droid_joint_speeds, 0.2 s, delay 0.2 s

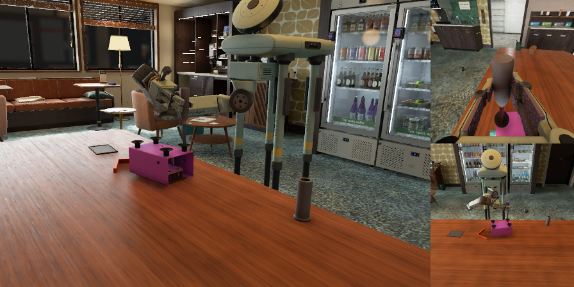R joints 48 78 -63 103 -46 68 -46, 682 202 271, -14 93 -34, 99 15 1, 31. Torso joints 582. Base. Camera 1324 1181 419, -61 -76 -24, -78 62 2

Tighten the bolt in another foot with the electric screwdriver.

[0.00, -0.01, -0.01, 0.00, -0.01, 0.00, -0.01, 1.00, 0.000, 0.000, 0.000, 0.00]
